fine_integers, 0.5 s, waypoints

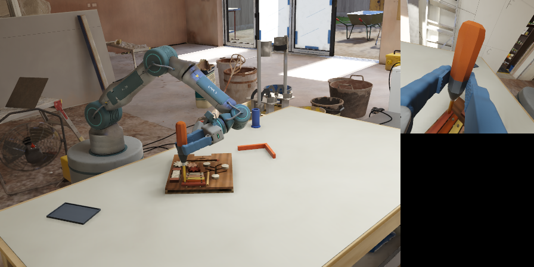R 582 -17 170, -26 -93 -25, -96 27 0, 33. Base. Camera 1688 -878 713, -71 62 -34, 67 74 -5
58241,-1715,17034,11629,-15300,8973,3331,0,0,0

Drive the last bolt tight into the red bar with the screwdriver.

58210,-1690,16854,11620,-15310,8994,1955,-1,-3,0
